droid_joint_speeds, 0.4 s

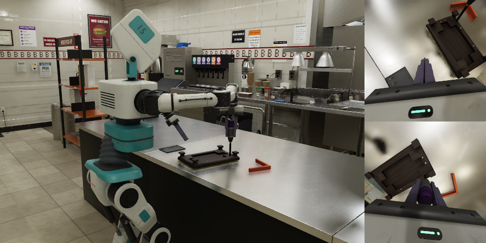R joints 94 34 -90 73 -88 93 -6, 563 -225 164, 0 0 -100, 71 -71 0, 33. L joints 78 46 -93 123 -125 57 60, 462 62 95, 40 -39 -83, -46 -87 19, 2. Torso joints 324. Base. Camera -668 -1424 588, 58 79 -20, 80 -60 0

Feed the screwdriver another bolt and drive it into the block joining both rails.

[0.00, 0.00, 0.00, 0.00, 0.00, 0.00, 0.00, 1.00, 0.09, 0.03, -0.06, -0.18, 0.36, -0.37, -1.06, 1.00, 0.002, 0.000, 0.000, 0.000]
